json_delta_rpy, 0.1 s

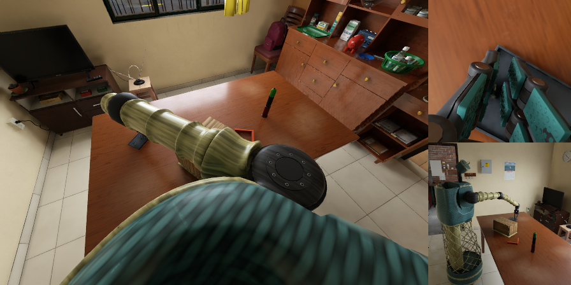R 895 -253 31, -46 -27 -84, -50 86 0, 13. Base. Head -50 54. Camera 98 -56 817, 38 -45 -81, -76 -65 0

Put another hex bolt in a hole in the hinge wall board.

{"arm": {"position": {"x": -0.4, "y": 0.1, "z": -0.1}, "rotation": {"roll": 0.0, "pitch": -0.2, "yaw": 0.0}, "grip": 0.06}}
